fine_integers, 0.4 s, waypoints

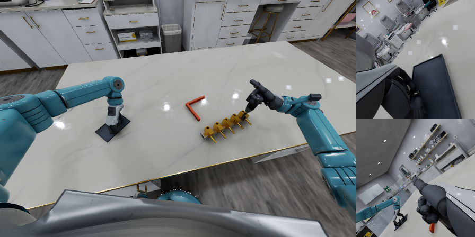R 502 -226 188, -50 86 -3, 86 50 5, 0, tips 65 96 79, 22 33 64, 5 30 63. L 443 339 -1, 0 0 -100, 100 2 0, 11, tips 18 -28 106, 18 -65 107, 7 -44 74. Base. Camera 163 7 532, 57 6 -82, 10 -100 0
50182,-22624,18849,-8015,-14665,-8374,0,6485,9575,7947,2218,3290,6387,530,2954,6266,44295,33928,-71,21958,22405,24,1140,1781,-2812,10625,1778,-6514,10731,657,-4388,7402,0,0,0

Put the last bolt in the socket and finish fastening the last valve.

50113,-22517,18007,-8018,-14538,-8323,0,6479,9586,7939,2180,3583,6029,529,3505,5663,44355,33910,-117,22121,22401,32,1152,1777,-2792,10626,1762,-6537,10728,656,-4377,7339,21,48,-6
